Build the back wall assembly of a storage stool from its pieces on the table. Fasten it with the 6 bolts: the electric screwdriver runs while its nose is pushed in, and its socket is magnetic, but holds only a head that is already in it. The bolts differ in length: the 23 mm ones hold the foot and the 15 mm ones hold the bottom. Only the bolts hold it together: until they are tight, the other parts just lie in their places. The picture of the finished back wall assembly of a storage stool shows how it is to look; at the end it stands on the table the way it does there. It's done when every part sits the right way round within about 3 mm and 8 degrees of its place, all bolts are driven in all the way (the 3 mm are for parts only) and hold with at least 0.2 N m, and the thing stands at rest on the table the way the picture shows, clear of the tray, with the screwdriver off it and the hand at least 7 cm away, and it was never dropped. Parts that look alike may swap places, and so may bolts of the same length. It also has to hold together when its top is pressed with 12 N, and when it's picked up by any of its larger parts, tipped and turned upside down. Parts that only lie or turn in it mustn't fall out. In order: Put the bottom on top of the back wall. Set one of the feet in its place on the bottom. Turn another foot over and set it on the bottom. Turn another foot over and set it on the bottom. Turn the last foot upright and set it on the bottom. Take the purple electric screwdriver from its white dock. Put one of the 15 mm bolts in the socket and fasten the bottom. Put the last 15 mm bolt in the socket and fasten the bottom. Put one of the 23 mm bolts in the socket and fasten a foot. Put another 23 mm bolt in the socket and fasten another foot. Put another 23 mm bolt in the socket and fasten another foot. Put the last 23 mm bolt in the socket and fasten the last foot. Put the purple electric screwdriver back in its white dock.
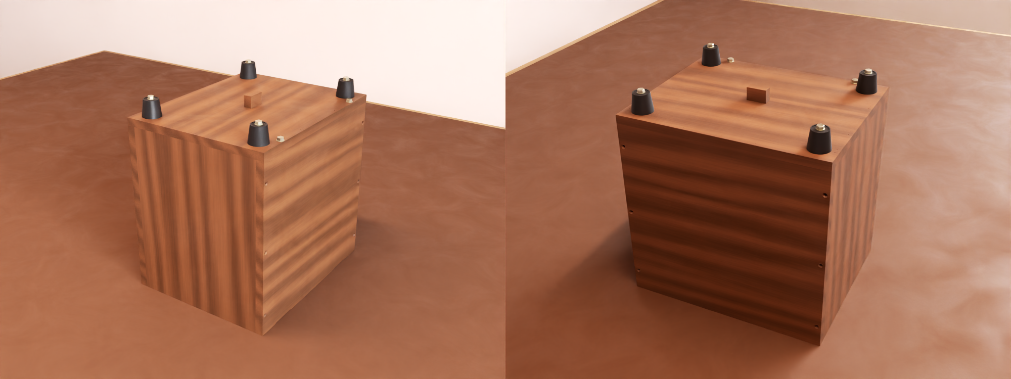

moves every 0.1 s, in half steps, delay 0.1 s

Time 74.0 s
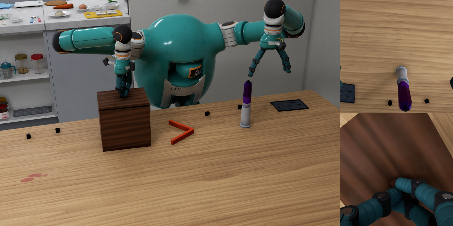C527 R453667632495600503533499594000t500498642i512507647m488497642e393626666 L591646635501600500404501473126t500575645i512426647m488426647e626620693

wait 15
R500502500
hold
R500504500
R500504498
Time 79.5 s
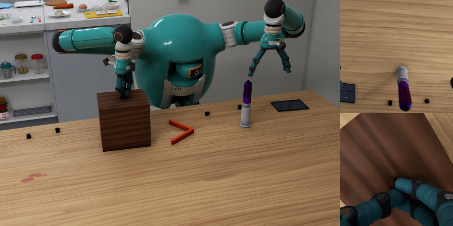C527 R453667633495600502534499594000t500497640i512510646m488508645e393626666 L591646635501600500404501473126t500575645i512426647m488426647e626620693

Ri500507501
Rt500495501i500502500
Rt500502500
R500490500
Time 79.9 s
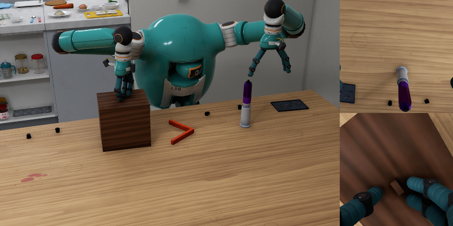C527 R453668632495600503534499594027t500476646i512520647m488519647e393626666 L591646635501600500404501473126t500575645i512426647m488426647e626620693

R500480500
R500472500e504490499
R500468500
R500476502
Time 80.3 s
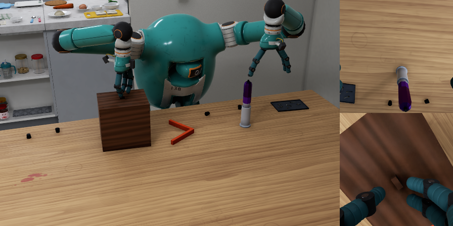C527 R453663632495600502534499594025t500478646i512520647m488520647e393625666 L591646635501600500404501473126t500575645i512426647m488426647e626620693

R502490500
hold
R500500500
hold
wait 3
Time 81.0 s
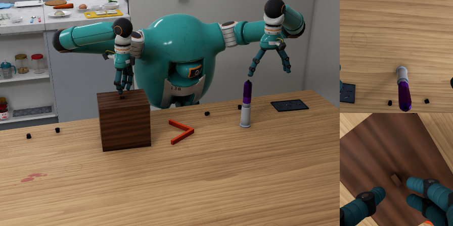C527 R453661632495600503534499594024t500478646i512520647m488520647e394625665 L591646635501600500404501473126t500575645i512426647m488426647e626620693

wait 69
R498496500
R494490499
R480484501
R463480503
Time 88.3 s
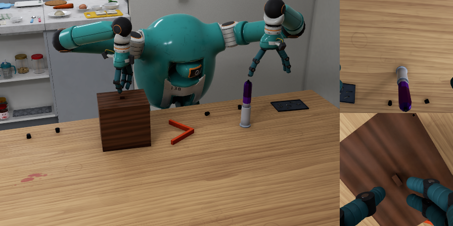C527 R451659632495600502534499594024t500478646i512520647m488520647e393624667 L591646635501600500404501473126t500575645i512426647m488426647e626620693

R443484504500500498500
R423492505
R410504506
R404518505498500500500e468482588
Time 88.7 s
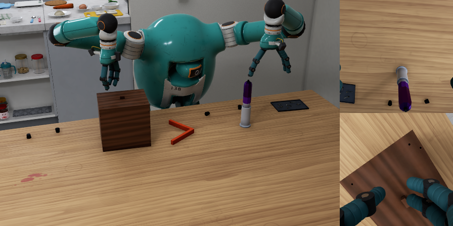C527 R438657633496600502534499594024t500478646i512520647m488520647e388621676 L591646635501600500404500473126t500575645i512426647m488426647e626620693

R400530504
R400536504
R400538504500500498500e486484573
R402542505
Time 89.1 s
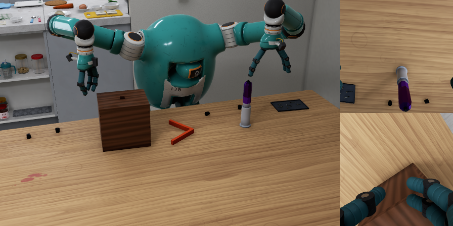C527 R413665635497600502534499594024t500478646i512520647m488520647e381616699 L591646635501600500404500473126t500575645i512426647m488426647e625621693

R404546505498500500500
R404550507
R404550507498500500500e497500534
R406552507
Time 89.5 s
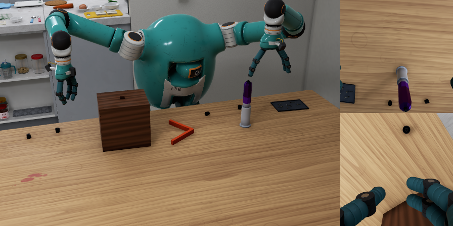C527 R395674636498600501534499594024t500478646i512520647m488520647e381614707 L591646635501600500404500473126t500575645i512426647m488426647e626621693

R410554508498500500500
R410556506
R411558504498500500500
R413560502e496514487
